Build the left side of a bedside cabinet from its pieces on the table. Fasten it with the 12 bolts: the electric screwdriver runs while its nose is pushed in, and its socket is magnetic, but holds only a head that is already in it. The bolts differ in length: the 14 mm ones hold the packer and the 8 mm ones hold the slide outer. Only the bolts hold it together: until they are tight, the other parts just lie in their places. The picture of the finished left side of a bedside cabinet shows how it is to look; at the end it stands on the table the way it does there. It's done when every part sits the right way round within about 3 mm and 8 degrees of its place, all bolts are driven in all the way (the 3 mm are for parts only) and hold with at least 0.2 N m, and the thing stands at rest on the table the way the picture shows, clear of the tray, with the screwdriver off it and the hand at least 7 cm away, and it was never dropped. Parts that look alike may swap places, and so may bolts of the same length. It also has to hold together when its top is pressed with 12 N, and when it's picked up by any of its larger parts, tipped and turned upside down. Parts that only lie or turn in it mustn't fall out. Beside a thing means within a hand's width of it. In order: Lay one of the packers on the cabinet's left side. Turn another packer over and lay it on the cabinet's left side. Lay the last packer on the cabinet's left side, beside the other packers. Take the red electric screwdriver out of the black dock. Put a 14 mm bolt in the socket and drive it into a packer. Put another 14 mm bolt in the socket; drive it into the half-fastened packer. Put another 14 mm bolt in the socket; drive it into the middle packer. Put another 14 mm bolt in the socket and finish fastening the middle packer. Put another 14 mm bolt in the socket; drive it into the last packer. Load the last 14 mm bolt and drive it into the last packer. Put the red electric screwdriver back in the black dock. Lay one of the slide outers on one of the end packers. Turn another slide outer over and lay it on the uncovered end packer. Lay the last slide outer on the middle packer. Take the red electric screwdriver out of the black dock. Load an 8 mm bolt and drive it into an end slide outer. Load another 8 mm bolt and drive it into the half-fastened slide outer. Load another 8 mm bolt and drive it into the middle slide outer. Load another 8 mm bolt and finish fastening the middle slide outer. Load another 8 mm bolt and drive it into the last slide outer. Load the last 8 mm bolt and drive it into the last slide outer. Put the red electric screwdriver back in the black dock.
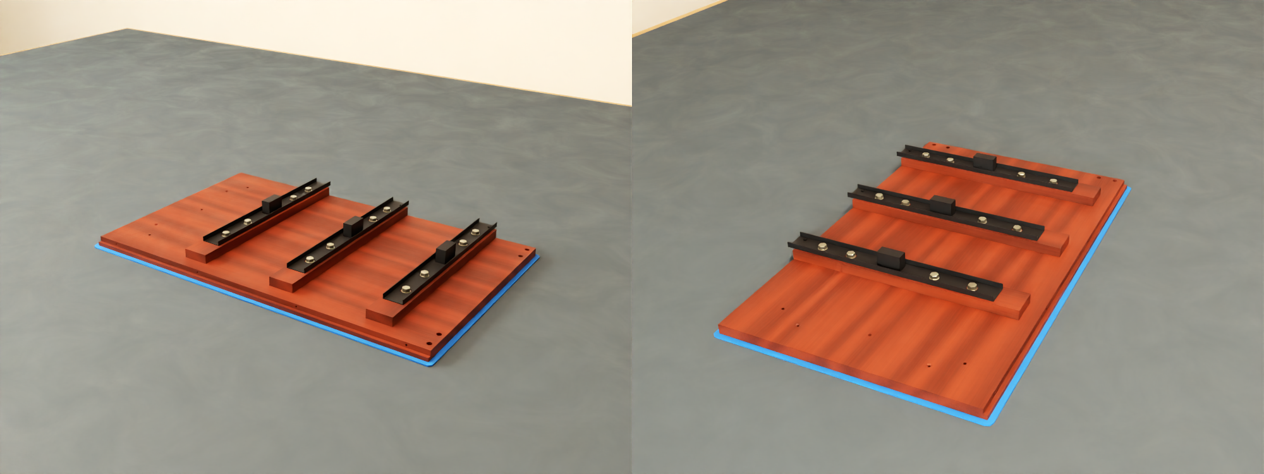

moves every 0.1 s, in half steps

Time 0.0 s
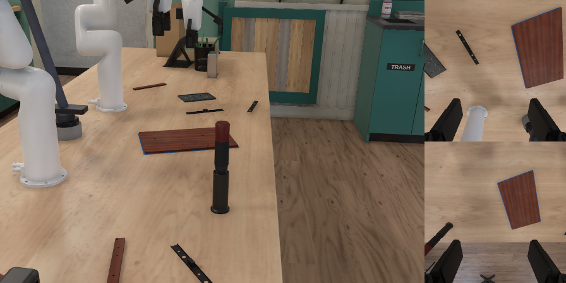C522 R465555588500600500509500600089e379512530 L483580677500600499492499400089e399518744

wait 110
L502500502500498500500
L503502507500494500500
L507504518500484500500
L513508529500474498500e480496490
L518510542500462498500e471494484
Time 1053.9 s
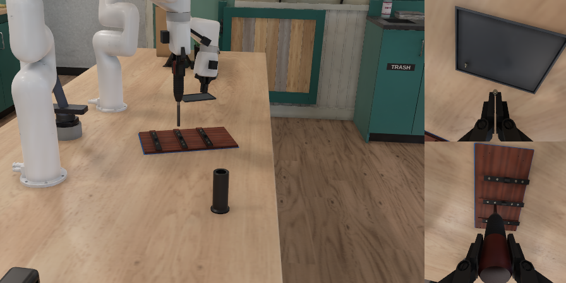C522 R474591627499600500533500406034e396512556 L493638742489597480575521562002e417516733

L493480394485440542500
L494480389486440548500
R500492502500506500500 L495480391490442549500e534520523
R500486508500514500500 L496480389491442553500
R498474518500530500500 L496478387495446554500
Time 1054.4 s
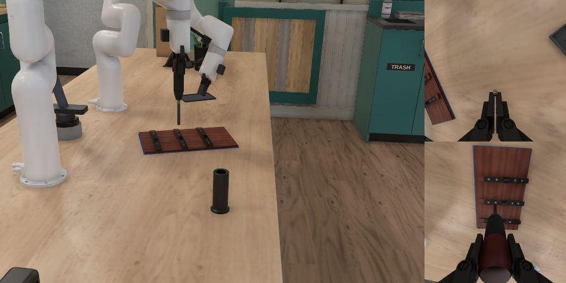C522 R474590628500600500526500403034e396512556 L491633714465585460519549585002e424519736

R495464525500546500500 L496478389499448557500
R494452529500558500500 L495478391500452559500
R493444533500568500500 L495480391504454562500
R491444535500572500500 L495482393506458562500
R491444537500572500500 L495482395508460563500
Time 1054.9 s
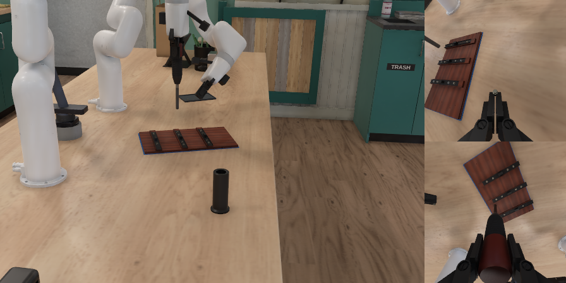C522 R472577636500600500470500405034e399512558 L490628686445562444459539583002e437526737

R494448538500568500500 L494482397511464566500e555542501
R499452535500564500500 L492482396512470564500
R505464536500552500500 L485486403511476555500
R512476533500538500500 L479488412509482545500
R518496530500520500500e528514524 L477492434505488525500
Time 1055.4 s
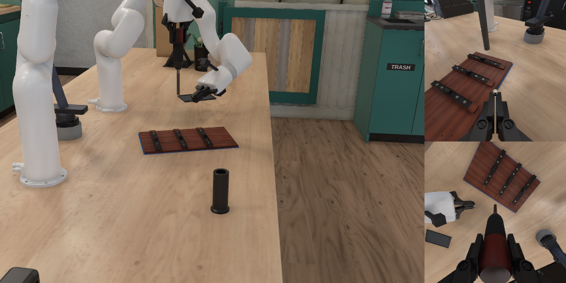C522 R473568645499600500430500428034e406515562 L486624661434538435431503572002e449535735

R523504527 L471496451502494513500
R518506522 L476498469
R512504513 L482498480
R505500507 L494500491
L496500497
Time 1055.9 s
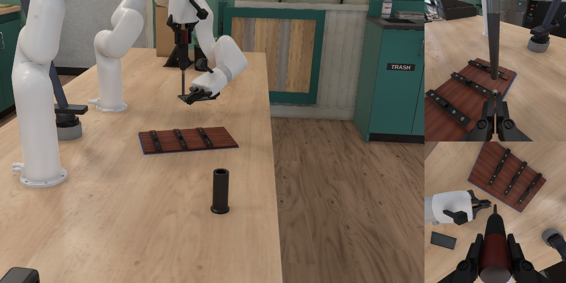C522 R476570649500600500430500429034e411517566 L482624655434537434430501571002e449533732

hold
hold
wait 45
R504498503
R505500507
R508504510
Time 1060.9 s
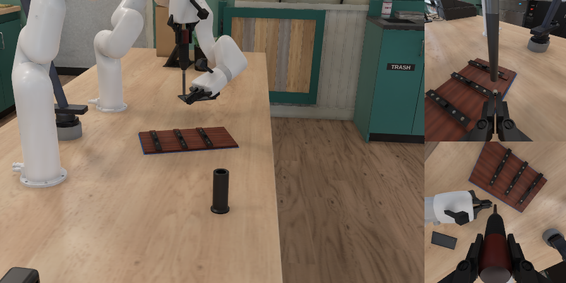C522 R477570650500600500430500429034e412518566 L482624655434537434430501571002e449533732

R512508513
R512508511
R506504509
R501504504 L500498500
hold
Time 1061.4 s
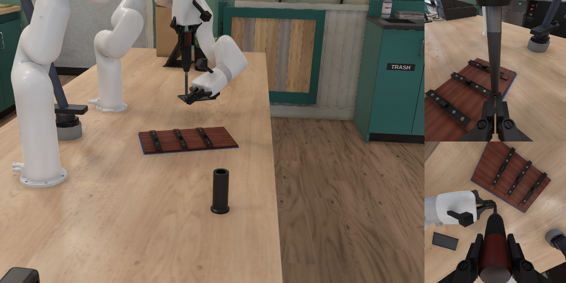C522 R479572652500600500430500429034e414520568 L482623655434537434430501571002e449533732

R502502498
hold
hold
hold
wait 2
L500500500500500502500
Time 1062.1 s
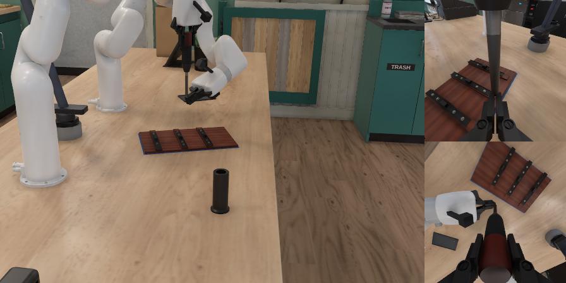C522 R479572652500600501430500429034e414520568 L482623655434537434429501571002e448533732

hold
hold
hold
L500498500
R500500500
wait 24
R500500502500484500500
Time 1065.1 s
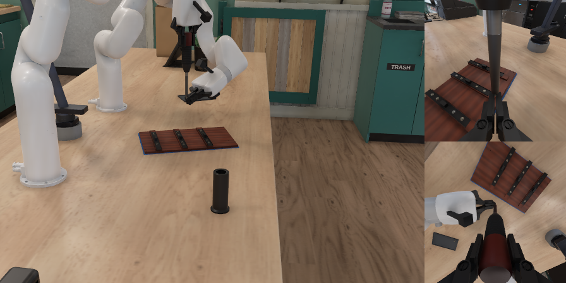C522 R479572652500600500430500428034e414520568 L482624655434537434429500571002e449533732

R500500500500454500500
R500500500500430500500
R500498500500424500500
R502498500500438500500
R500498500500468500500
